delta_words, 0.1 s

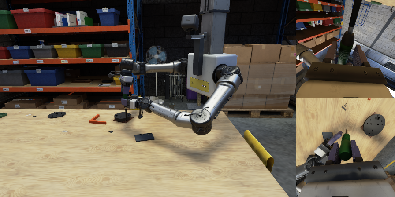R -156 317 1144, -16 99 -6, -39 0 92, 30. L -150 377 1139, -80 1 60, -60 1 -80, 46. Base. Camera 583, -1 31 95, 100 3 0

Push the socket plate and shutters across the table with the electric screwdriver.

R up 1 close 30 L left 11 down 1 away 7 tipaway 0 B500500500
